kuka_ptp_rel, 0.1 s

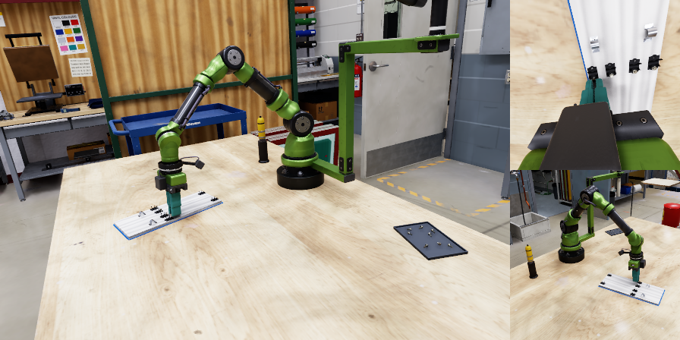R joints 11 39 21 97 -32 50 -8, 467 39 30, 8 2 -100, 24 -97 0, 6. Camera 621 1013 473, -38 -86 -33, -90 43 -8

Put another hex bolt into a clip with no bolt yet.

PTP_REL {A1 0.02, A2 0.12, A3 0.03, A4 0.02, A5 -0.04, A6 -0.15, A7 -0.19}
GRIP(0.2)
